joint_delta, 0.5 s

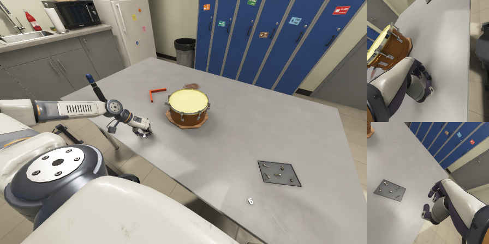R joints 95 83 -73 122 86 -75 25, 471 -338 264, 1 -1 -100, 97 26 1, 11, tips 17 29 107, 17 66 108, 7 43 74, -10 40 66, -21 39 60. L joints 73 103 -104 112 121 -38 -68, 342 436 0, 0 1 -100, -62 79 1, 1, tips 18 -34 106, 19 -56 109, 7 -44 68, -10 -41 61, -22 -40 55. Torso joints 603. Base. Head 32 48. Camera 117 42 553, 57 36 -74, 54 -84 0

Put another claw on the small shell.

R500501500500500500500501t500500500i500500500m500500500r500500500l500500500 L507526553524485450542499t500499499i500503498m500500500r500500501l500501500 B500500500
